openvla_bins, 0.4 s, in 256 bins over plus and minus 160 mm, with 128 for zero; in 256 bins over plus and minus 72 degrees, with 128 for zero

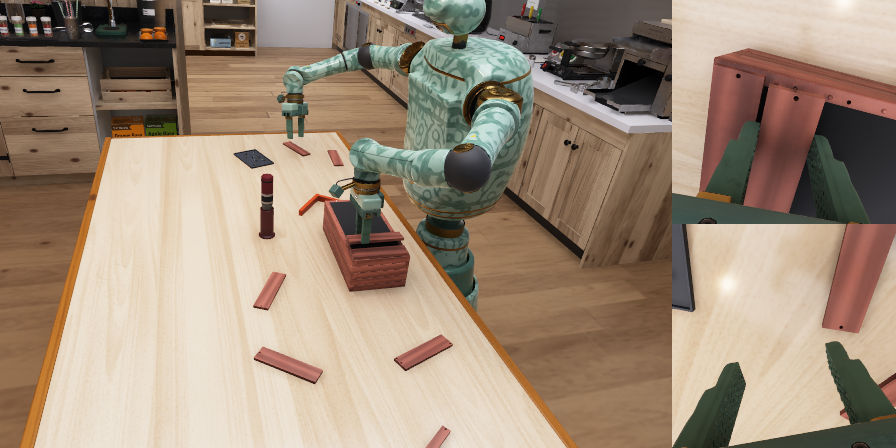R -156 -344 1983, -1 96 29, 52 -24 82, 61. L 68 27 1315, -4 90 43, -25 -42 87, 37. Base. Camera 1575, 7 -86 -51

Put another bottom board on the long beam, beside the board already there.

114 100 191 147 154 146 141 128 128 128 128 128 128 81 128 128 128
